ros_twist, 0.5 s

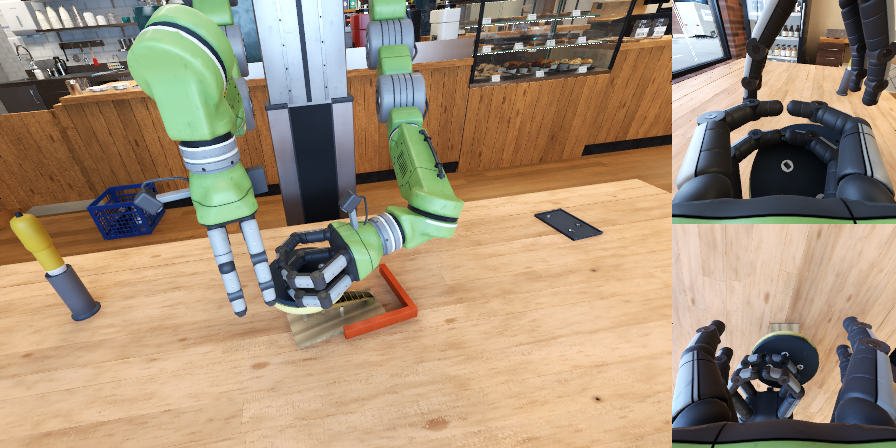R 613 -150 165, 0 0 -100, -97 -26 0, 126, tips 18 -74 146, 18 74 147, -18 74 147, -18 -74 147. L 634 -103 146, 25 -96 -14, -97 -25 0, 3, tips 18 10 130, 18 -9 129, -18 -9 130, -18 9 130. Base. Camera 971 -53 437, -84 8 -53, 14 99 -7

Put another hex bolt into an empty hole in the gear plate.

right_twist: {linear: {x: 0.000, y: 0.000, z: 0.000}, angular: {x: 0.00, y: 0.00, z: 0.00}}
right_gripper: {position: 0.126}
right_thumb: {thumb_x: 0.000, thumb_y: 0.000, thumb_z: 0.000}
right_index: {index_x: 0.000, index_y: 0.000, index_z: 0.000}
right_middle: {middle_x: 0.000, middle_y: 0.000, middle_z: 0.000}
right_ring: {ring_x: 0.000, ring_y: 0.000, ring_z: 0.000}
left_twist: {linear: {x: 0.000, y: 0.000, z: 0.000}, angular: {x: 0.00, y: 0.00, z: 0.00}}
left_gripper: {position: 0.012}
left_thumb: {thumb_x: 0.000, thumb_y: 0.003, thumb_z: 0.000}
left_index: {index_x: 0.000, index_y: -0.003, index_z: 0.002}
left_middle: {middle_x: 0.000, middle_y: -0.002, middle_z: 0.002}
left_ring: {ring_x: 0.000, ring_y: 0.002, ring_z: 0.002}
cmd_vel: {linear: {x: 0.000, y: 0.000}, angular: {z: 0.000}}
